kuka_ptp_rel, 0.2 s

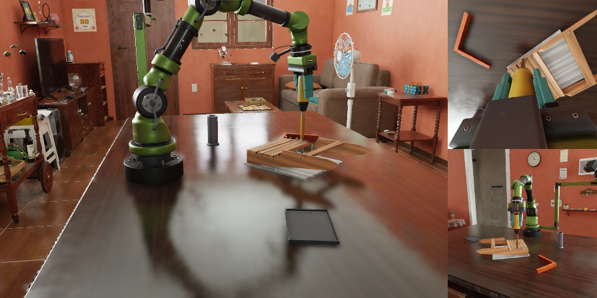R joints -12 27 4 79 -24 78 -21, 487 127 209, 14 3 -99, 25 -97 0, 37. Camera 73 -1130 382, 11 96 -27, 99 -12 -2

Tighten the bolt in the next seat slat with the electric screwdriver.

PTP_REL {A1 0.05, A2 -0.18, A3 0.01, A4 0.30, A5 0.06, A6 -0.12, A7 -0.01}
GRIP(27.1)
